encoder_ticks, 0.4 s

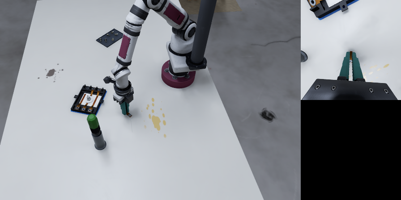R joints -35 37 119 -7 27 -103, 284 196 782, 1 1 -100, -76 -65 -1, 7. Camera 275 837 1661, -10 -61 -78, -99 15 1
1653,2474,3403,1969,2355,871,7

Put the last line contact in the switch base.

1683,2434,3396,1943,2402,1088,0
